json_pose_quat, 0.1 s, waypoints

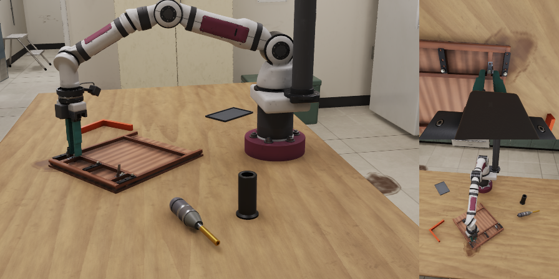R 551 -10 798, 3 1 -100, 64 -77 1, 16. Camera 360 1285 1254, -13 -94 -33, -99 14 -2
{"arm": {"position": [0.551, -0.010, 0.798], "rotation": [0.001, 0.940, 0.342, 0.016], "gripper": 0.016}}

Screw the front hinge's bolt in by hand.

{"arm": {"position": [0.550, -0.009, 0.798], "rotation": [0.001, 0.939, 0.345, 0.016]}}
